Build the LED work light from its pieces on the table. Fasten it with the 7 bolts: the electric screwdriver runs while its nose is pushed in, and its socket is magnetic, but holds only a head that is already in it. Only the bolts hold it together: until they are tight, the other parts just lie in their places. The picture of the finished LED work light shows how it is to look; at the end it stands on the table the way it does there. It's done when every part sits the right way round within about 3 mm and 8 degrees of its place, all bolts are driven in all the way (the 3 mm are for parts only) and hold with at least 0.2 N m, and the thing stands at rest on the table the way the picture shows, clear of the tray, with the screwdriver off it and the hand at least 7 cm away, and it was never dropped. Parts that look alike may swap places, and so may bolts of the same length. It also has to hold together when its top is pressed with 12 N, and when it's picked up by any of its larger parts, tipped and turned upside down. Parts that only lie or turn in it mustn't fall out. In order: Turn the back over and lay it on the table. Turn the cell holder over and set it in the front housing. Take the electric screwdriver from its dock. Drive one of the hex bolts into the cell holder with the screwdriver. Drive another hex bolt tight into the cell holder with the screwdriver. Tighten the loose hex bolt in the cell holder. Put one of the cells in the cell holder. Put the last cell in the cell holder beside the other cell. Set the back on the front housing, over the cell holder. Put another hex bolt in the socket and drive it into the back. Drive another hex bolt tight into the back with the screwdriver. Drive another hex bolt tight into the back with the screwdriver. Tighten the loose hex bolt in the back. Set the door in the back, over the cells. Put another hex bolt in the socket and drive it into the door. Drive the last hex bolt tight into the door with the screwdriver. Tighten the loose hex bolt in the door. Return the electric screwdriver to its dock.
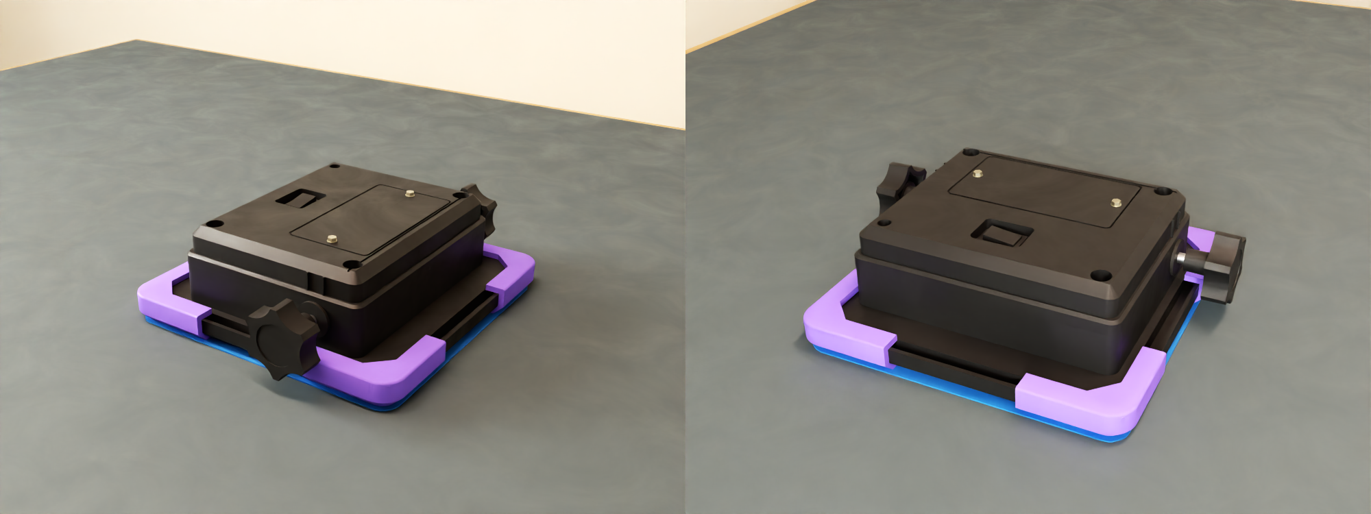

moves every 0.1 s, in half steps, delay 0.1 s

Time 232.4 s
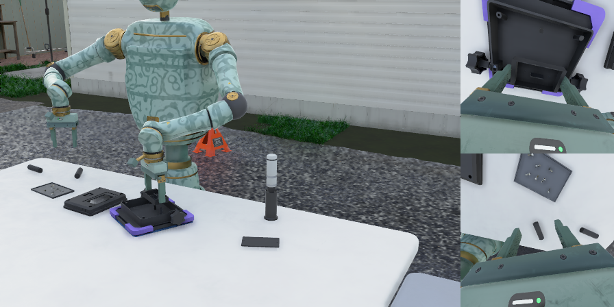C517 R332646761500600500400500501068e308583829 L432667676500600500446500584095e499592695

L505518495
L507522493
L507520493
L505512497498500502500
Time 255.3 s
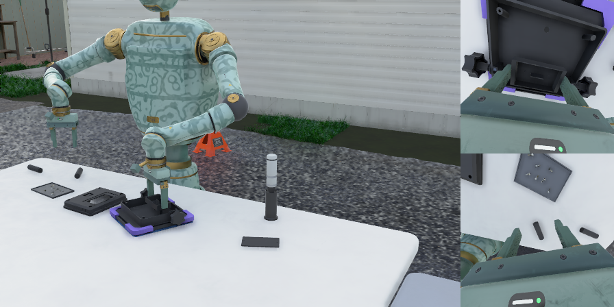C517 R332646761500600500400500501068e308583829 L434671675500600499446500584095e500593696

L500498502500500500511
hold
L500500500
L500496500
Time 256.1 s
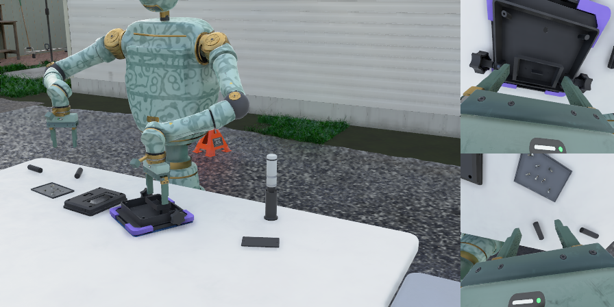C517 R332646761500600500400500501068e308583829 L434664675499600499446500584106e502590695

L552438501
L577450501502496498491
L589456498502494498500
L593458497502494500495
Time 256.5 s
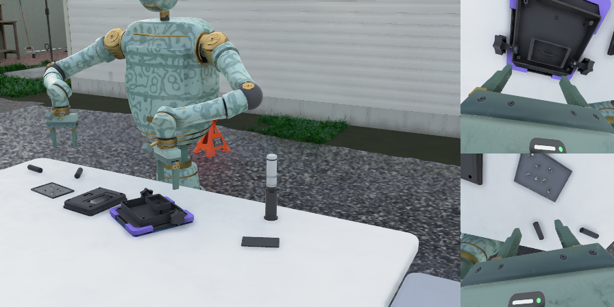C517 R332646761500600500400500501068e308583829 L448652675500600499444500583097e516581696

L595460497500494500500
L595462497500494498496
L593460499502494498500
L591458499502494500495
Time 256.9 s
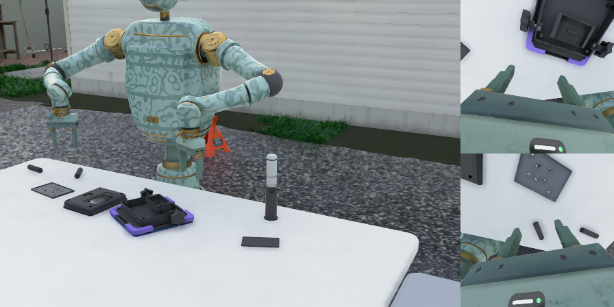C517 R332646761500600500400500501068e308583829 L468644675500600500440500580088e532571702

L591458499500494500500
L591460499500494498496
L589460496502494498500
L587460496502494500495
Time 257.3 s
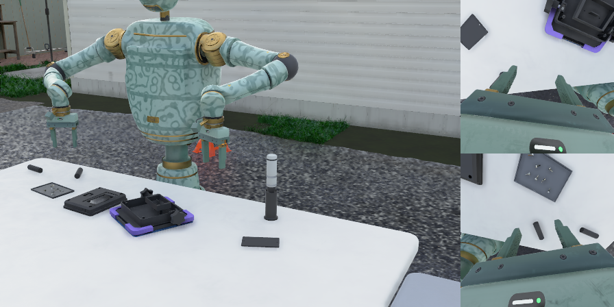C517 R332646761500600500400500501068e308583829 L487635674500600500437500577079e545558712

L587460498500494500500
L589460500500494500496
L591456500500494498500
L589456496500494498496
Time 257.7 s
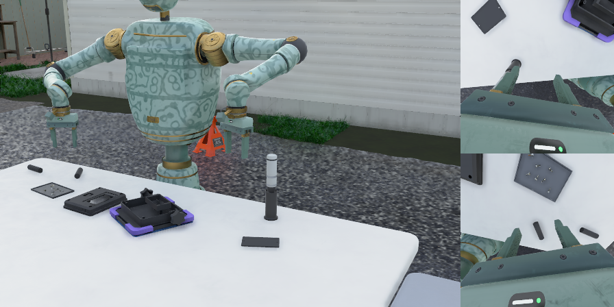C517 R332646761500600500400500501068e308583829 L505626674500600500433500575070e552546723

L585458496500494500500
L581466497502494500496
L577476499e513480536
L565492497500496498500
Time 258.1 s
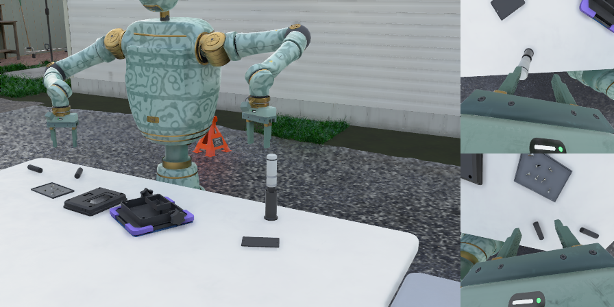C517 R332646761500600500400500501068e308583829 L523619673500600500431499572062e556539732

L541510498
L516522498
L502514498500500500500
hold
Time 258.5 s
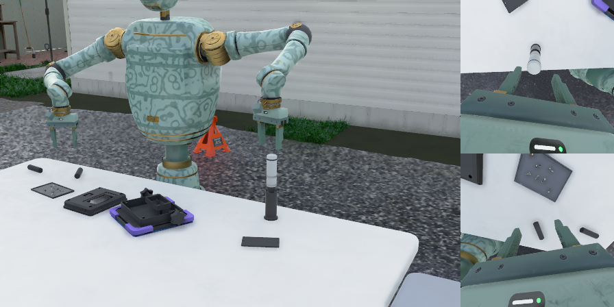C517 R332646761500600500400500501068e309583829 L528622672500600500430500571062e556539733

hold
hold
L500500500
hold
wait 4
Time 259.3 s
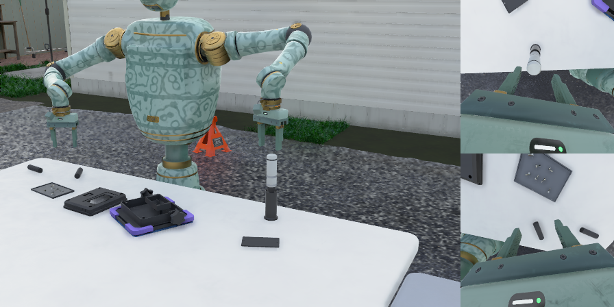C517 R332646761500600500400500501068e308583829 L528622672500600500430500571062e556539733

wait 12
L502508498
L506522497
L507540495
L507554493
L505564495
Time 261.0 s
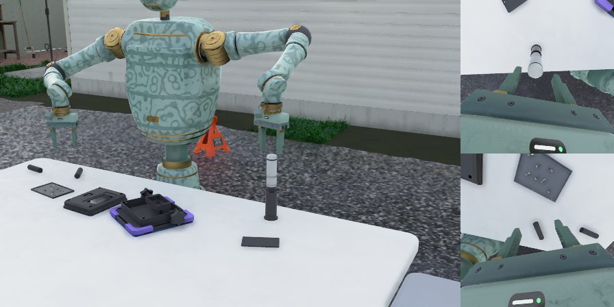C517 R332646761500600500400500501068e308583829 L529628671500600500430500571062e555541730

L504568499
L502564500
L502554500
L502542500
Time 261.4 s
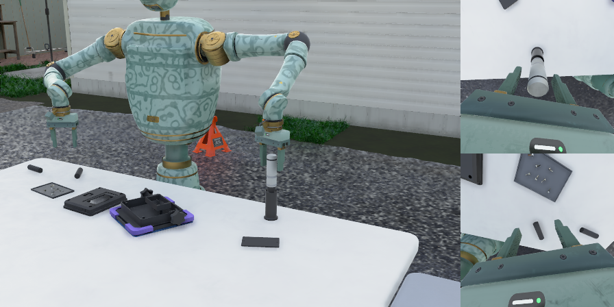C517 R332646761500600500400500501068e308583829 L530642671500600501430500571062e553546725

L502530500
L500518502
hold
hold
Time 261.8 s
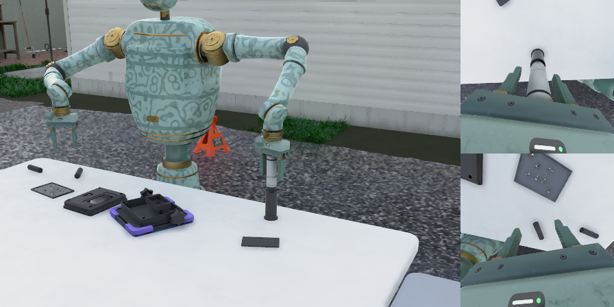C517 R332646761500600500400500501068e308583829 L530648671500600500430500571062e553548723

L500498500500500500460
L500500500500500500460
L500500500500500500460
L504500499498500500466
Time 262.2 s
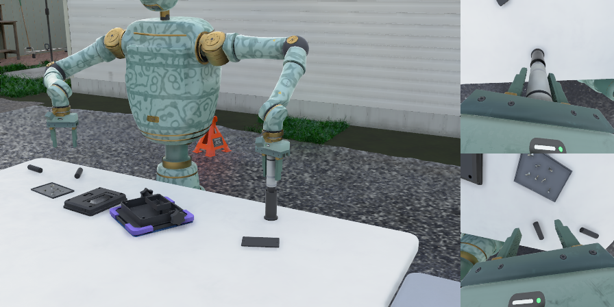C517 R332646761500600500400500501068e308583829 L530648671500600500430499571034e553548723

hold
hold
hold
hold
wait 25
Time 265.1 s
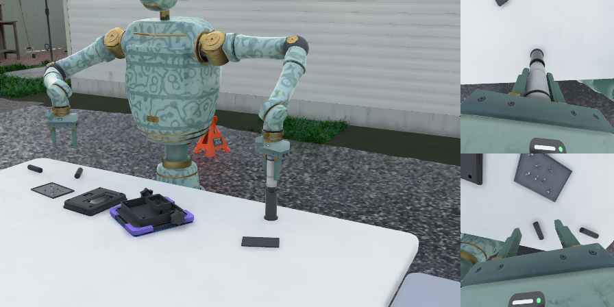C517 R332646761500600500400500501068e308583829 L530648671499600500430499571034e553548723

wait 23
R499500494500504500492 L502492498
R493502479500512500500 L502478498
R483504461500526500482 L502454498500500498500
R474508442500540500500 L502430502
R466512427500552500479 L501416504e513472534
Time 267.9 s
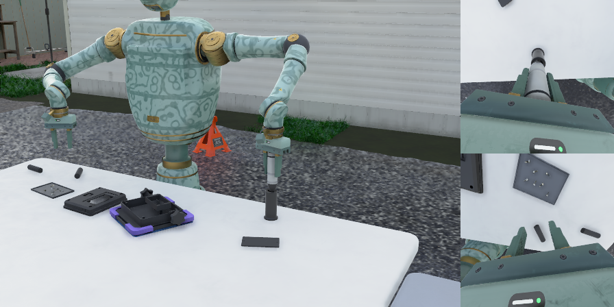C517 R330647755501600500401500514043e309585822 L530642671500600500430500571034e554544726

R461514420500558502500 L500410502
R462518422500558502487 L498408500
R465526431498550502500 L496408499
R473534450498536502500 L477420505500498500500
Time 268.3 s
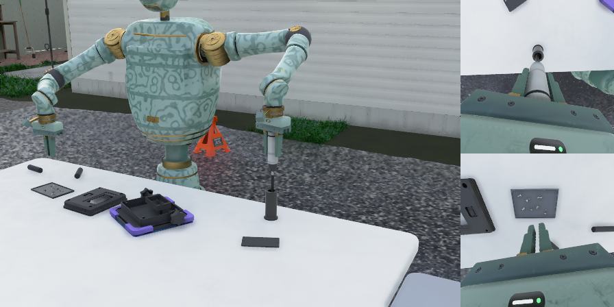C517 R322650739501600501415500552007e312589808 L530623671500600500430500571034e556538733

R485534476498518502500 L444448512500494500500
R495526495 L417474517500490500500
L402488521500488502500e492518473
L400494520500488502500
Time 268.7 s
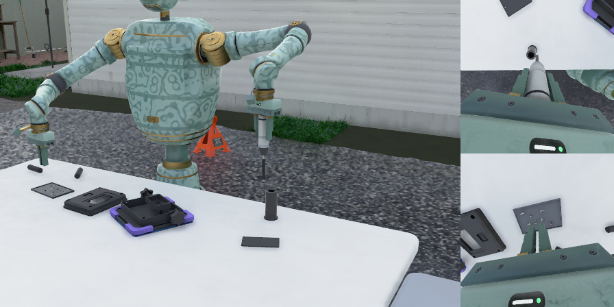C517 R319656734500600500421500562007e315591805 L518614673501600500426501567034e555538731

R500500500500500500500 L401498518500488502500
L402502519502490500500
L403502517502490500500
R500498502 L403502517500488502500
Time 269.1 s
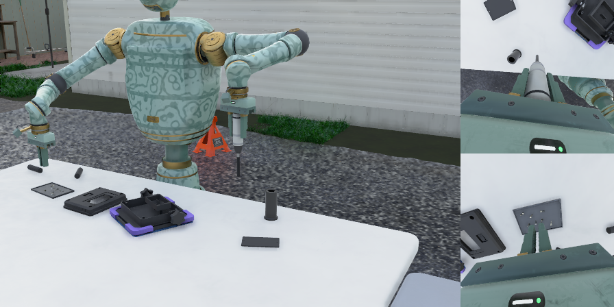C517 R319657734500600500421500562007e315591805 L497614677501600500421501561034e551547720

L400500520500488502500
L402498523500488502500
L408496520500490500500
L425498518500492500500
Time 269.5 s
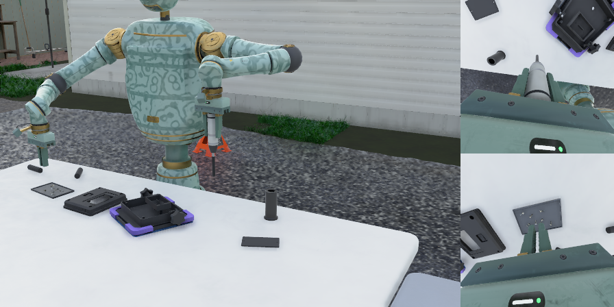C517 R319656734500600500421500562007e315591805 L477614681500600500416500554034e541560708

L450498513500494502500
L473498508500496502500
hold
L498498502
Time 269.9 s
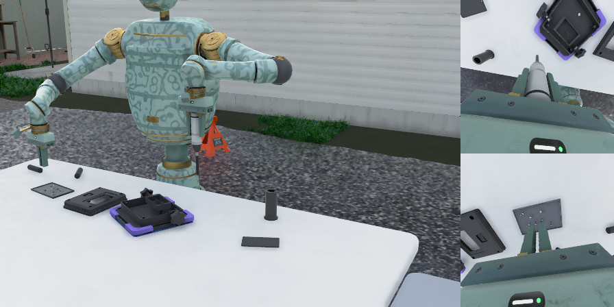C517 R319656734500600500421500562007e315591805 L467614684500600500414500551034e536564704

hold
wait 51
R500500500500498500500
R502504500500486500500
R504506501500468500500
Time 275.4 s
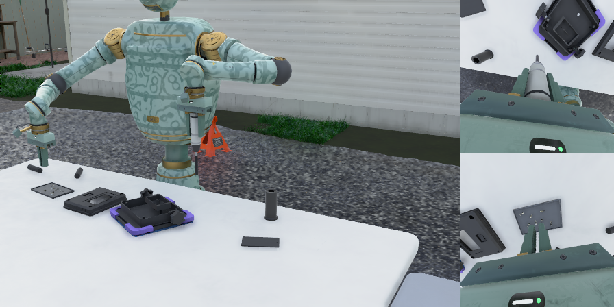C517 R320657734500600500419500559007e315591805 L467615683500600500414500551034e536564704

R506512499500448500500
R508516497500432500500
R510518497500422500500
R510518497500420500500
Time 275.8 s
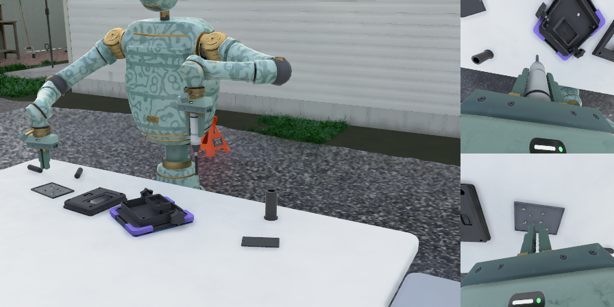C517 R321660733500600500401500517007e316593804 L467615683500600500414500551034e536564704

R510518497500418500500
R510516499500418502500
R510518499500418502500
R510520497500418500500
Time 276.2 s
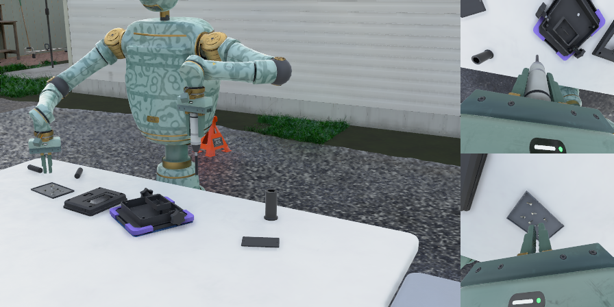C517 R323664733499600500409499458007e318595803 L467615683500600500414500551034e536564704

R510520497502418500500
R510520497502418500500
R510520497500418500500
R512522498500418500500
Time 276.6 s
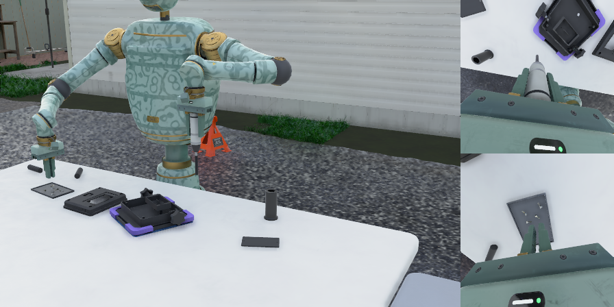C517 R325669732499600501449500414007e319597802 L467615683500600500414500551034e536564704

R510528499500424502500
R508534499500434502500
R506536501500458500500
R502532502
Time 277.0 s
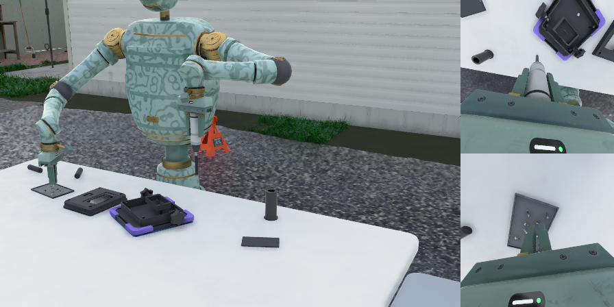C517 R327675731498600501493501400007e322599800 L467615683500600500414500551034e536564704

R500518502
R500506500498500500500
hold
hold
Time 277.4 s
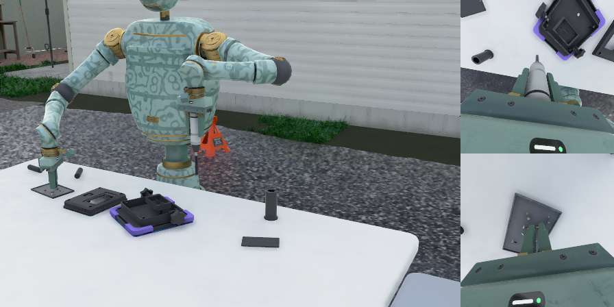C517 R327678732499600500494500400007e323600800 L467615683500600500414500551034e536564704

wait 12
R500500502
R490504503
R480510501
R478516501
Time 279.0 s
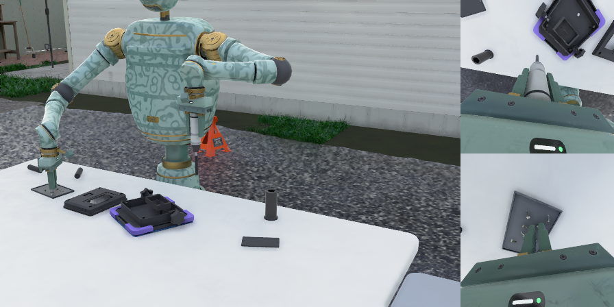C517 R325679732499600500494500400007e323600800 L467615683500600500414500551034e536564704

R484520502
R492518503
R498514502
hold
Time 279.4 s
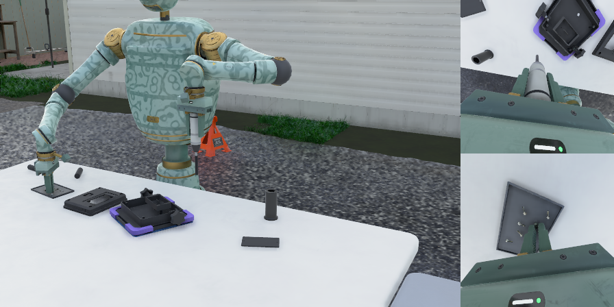C517 R323683732499600500494500400007e324601799 L467615683500600500414500551034e536564704

hold
hold
R502504500500500500493
hold
R500500500500500500504
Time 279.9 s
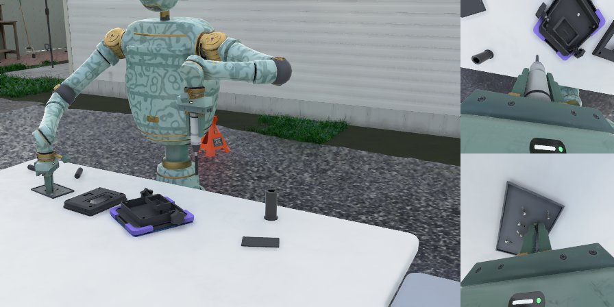C517 R323683732499600500494500400002e324601799 L467615684500600500414500551034e536564704

hold
hold
hold
hold
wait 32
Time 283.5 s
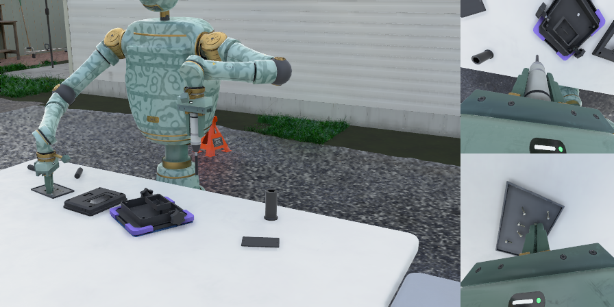C517 R323683732499600500494500400003e324601799 L467615683500600500414500551034e536564704

hold
hold
hold
hold
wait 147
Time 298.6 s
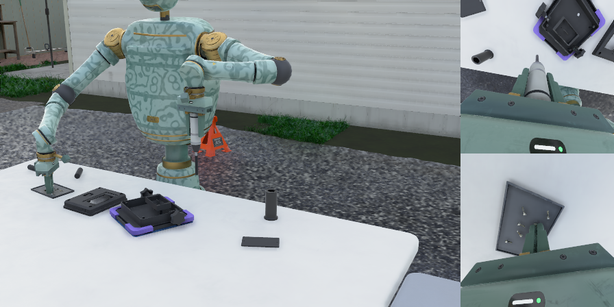C517 R323683732499600500494500400003e324601799 L467615683500600500414500551034e536564704

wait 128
R498498500
hold
hold
hold
R500500502500500500495
hold
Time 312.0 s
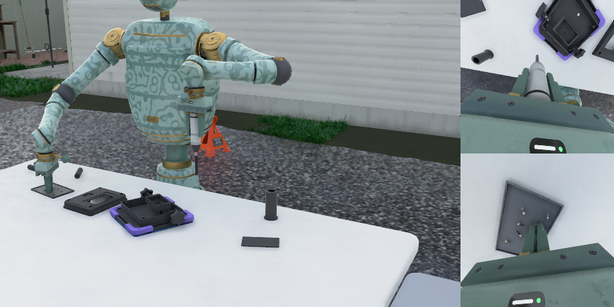C517 R323683732499600500494500400003e324601799 L467615683500600500414500551034e536564704

hold
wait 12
R502496500
R500482500
R498464502
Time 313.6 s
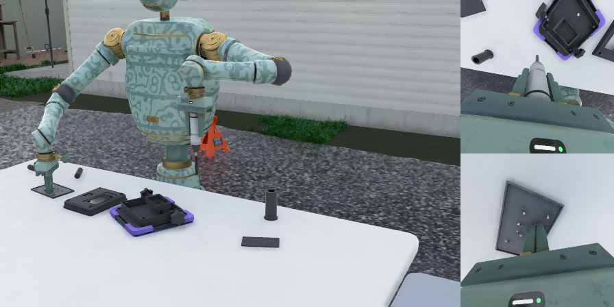C517 R323682732499600500494500400002e323601799 L467615683500600500414500551034e536564704

R498448502
R502438500
R512432500499500494500
R527432498498502488500 L500496502
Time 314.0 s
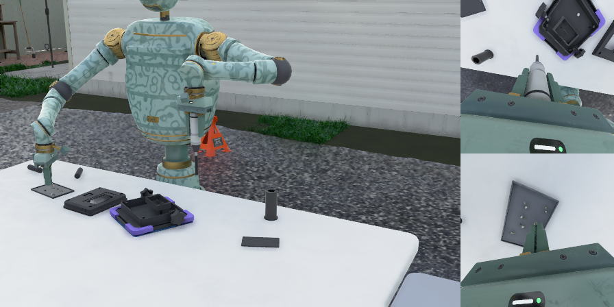C517 R323671732499600500494500400002e319596802 L467615683500600500414500551034e536564704

R558450490496506473500 L491486505
R588472480494508459500 L479476509500498500500
R605488472491508450500 L455478518500494500500
R609492471489508448500 L431486531500492500500
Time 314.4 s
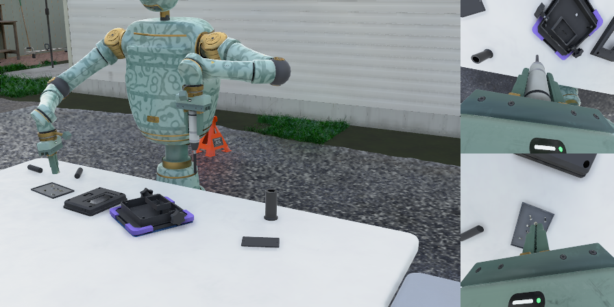C517 R337662729520598495489497401002e319596802 L464612685500600500413500550034e532565701

R613492473487508448500 L414490539500490500500
R612492475487510448500 L409492542500488500500
R612494475489510448500 L407496542500488502500
R612494475489510448500 L407498542500488502500
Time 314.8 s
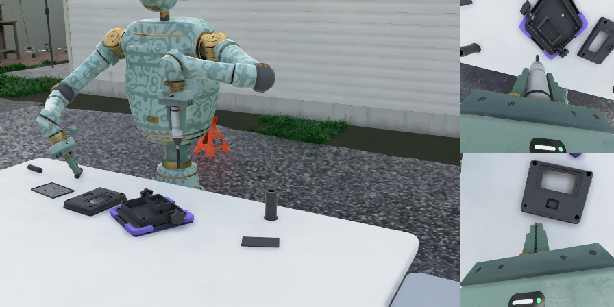C517 R360661723553583485481495402002e325604802 L446610693501600500410501543034e514569691

R613496473487510450500 L405498541500488502500e397510468
R611494473487510450500 L403496541500488502500
R607490472489510448500 L403496541500488502500
R603486472489510448500 L408496540500488502500e396498490
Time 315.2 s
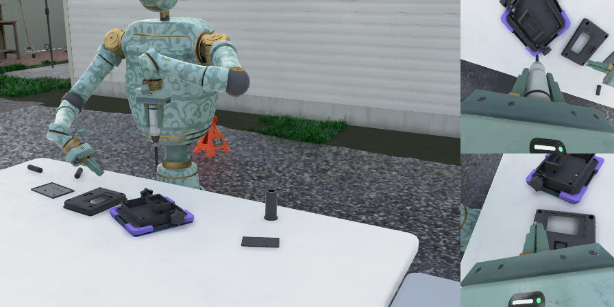C517 R383659717578557475473495404002e337614801 L426611701500600499406501535034e492569685

R598484475489510452500 L414498539502488502500
R590484480490508456500 L425498534502490502500
R571486486493506467500 L448504525500494502500
R550490491495504477500 L476514515500496500500
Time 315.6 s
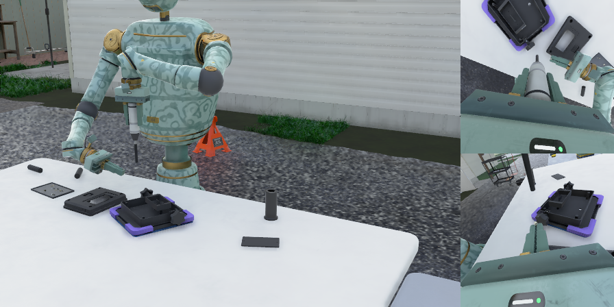C517 R402656712591526468467499406002e351621799 L409611708500600500404500528034e475569685

R527494496 L493512505
R512496498499502496500
hold
R500500502
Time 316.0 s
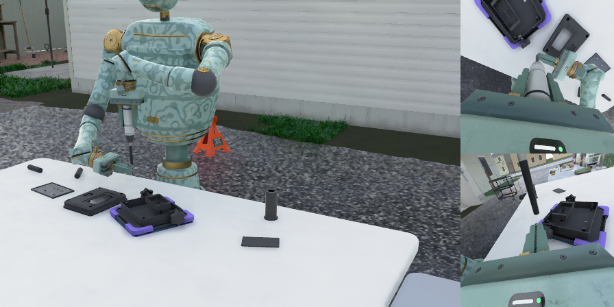C517 R407655711592518465465499406002e354622799 L407613709500600500404500526034e474570685

hold
hold
hold
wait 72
L502502502
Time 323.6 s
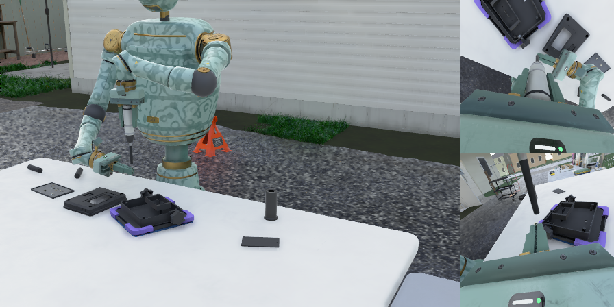C517 R407655711592519465465499406002e354622799 L407613709500600500404500526034e474570685

L501508506e501516506
L501512508
L501510510
L501510508
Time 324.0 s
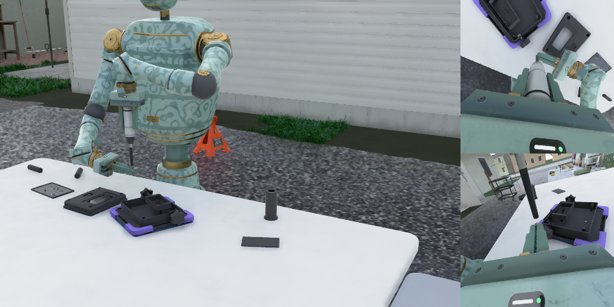C517 R407655711592519465465499406002e354621799 L407616711500600500404500526034e474573686

L499506504
R500498502 L500504500
L500502500
L502500500500512500500
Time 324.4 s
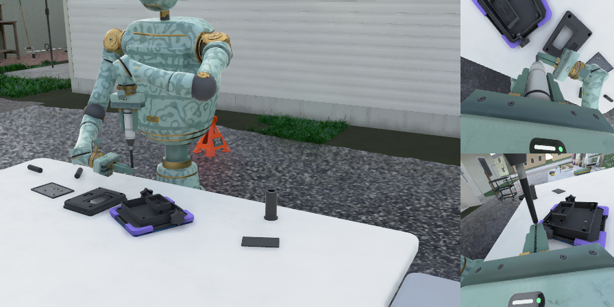C517 R407655711592519465465499406002e354621799 L407617711500600500404500526034e474574687

L502500502500532500500
L502500502500548500500
L500498500500554500500
L500498500500556500500e499522506
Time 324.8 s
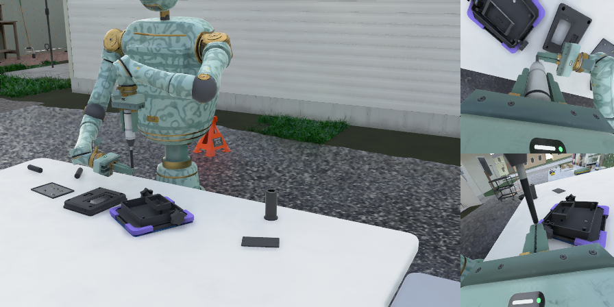C517 R407655711592519465465499406002e354621799 L407617711500600500416500554034e474576687

L500498500500554500500
R500498500 L500498502500554500500
L500498502500554500500
L500498502500554500500e499522510
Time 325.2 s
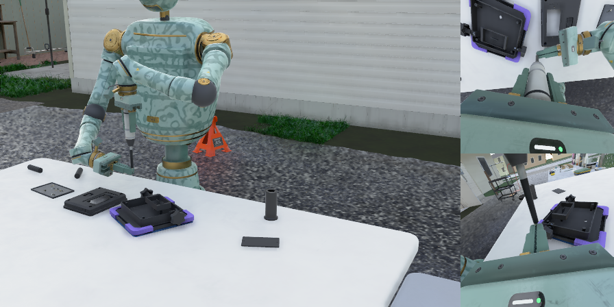C517 R407655711592519465465499406002e354622799 L407617711500600500444500583034e473580688

L500500502500554500500
L500500502498554500500
L502500500498554500500e500506502
L502500500500554500500e502502500
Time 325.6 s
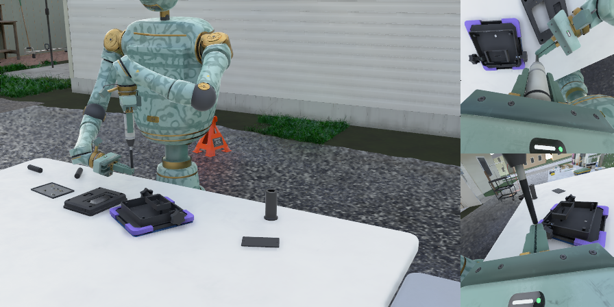C517 R407655711592519465465499406002e354622799 L407617711500600500481500598034e473584690

L502500500500554500500
L502500500498534500500e503492496
L502500500498498500500
L500500500498478500500
